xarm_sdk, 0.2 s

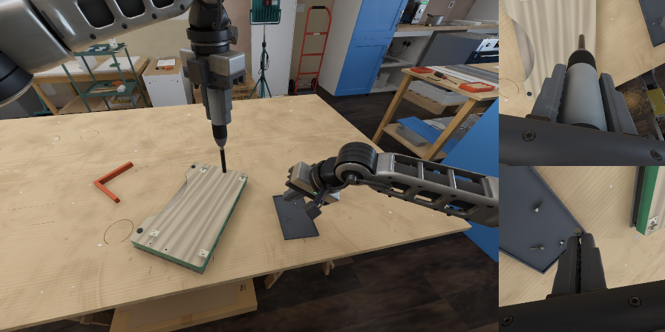R 458 -77 87, 32 41 -85, 11 88 47, 2. L 492 97 296, 0 0 -100, -50 -87 0, 32. Base. Head 4 42. Camera 123 6 489, 74 5 -67, 7 -100 0
right.set_servo_cartesian([457.9, -76.7, 86.8, 151.2, 13.6, 165.6])
right.set_gripper_position(14)
left.set_servo_cartesian([492.0, 96.7, 296.5, -179.9, 0.0, -30.0])
left.set_gripper_position(246)
base.move(0.0, 0.0, 0.0)
head.move(4.0, 42.0)

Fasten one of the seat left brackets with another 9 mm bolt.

right.set_servo_cartesian([455.5, -61.7, 89.2, 144.3, 4.8, 150.9])
right.set_gripper_position(0)
left.set_servo_cartesian([472.3, 77.3, 300.5, -179.9, 0.0, -30.5])
left.set_gripper_position(0)
base.move(0.0, 0.1, 0.0)
head.move(3.8, 42.0)
